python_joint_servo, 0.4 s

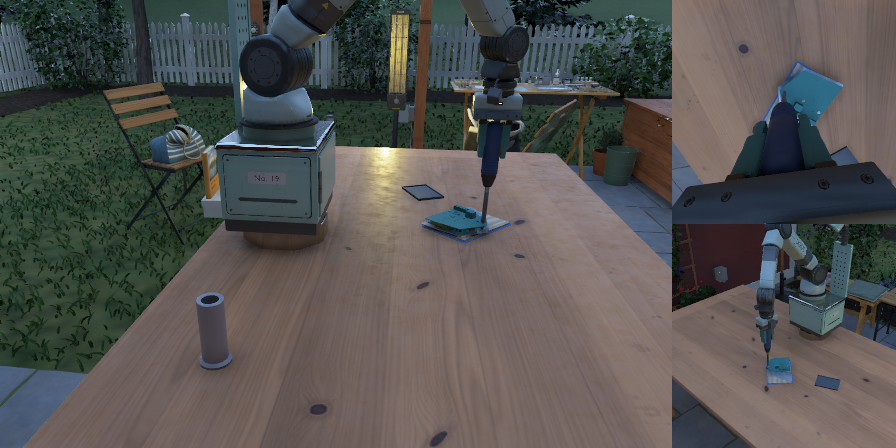R joints 11 38 28 110 -27 39 -53, 450 56 957, 0 1 -100, -100 5 0, 35. Camera 261 -1102 1241, -12 92 -38, 99 13 0
arm.servo_j([0.192, 0.657, 0.496, 1.917, -0.476, 0.679, -0.927])
arm.gripper.move(0.035)

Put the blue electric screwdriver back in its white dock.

arm.servo_j([0.215, 0.626, 0.509, 1.912, -0.446, 0.715, -0.933])
arm.gripper.move(0.020)
